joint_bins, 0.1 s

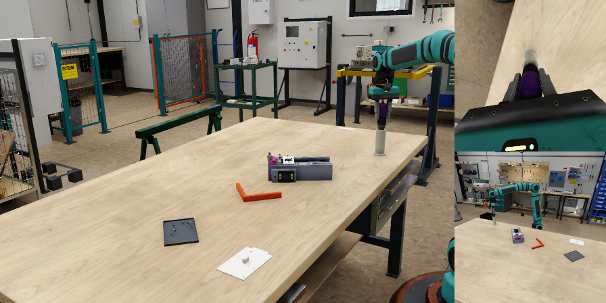R joints 55 5 97 -1 79 5, 427 -530 929, 0 1 -100, 87 50 0, 35. Base. Camera 182 1325 1361, 45 -84 -30, -89 -45 -5

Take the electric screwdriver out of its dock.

128 127 125 129 131 128 0 128 128 128
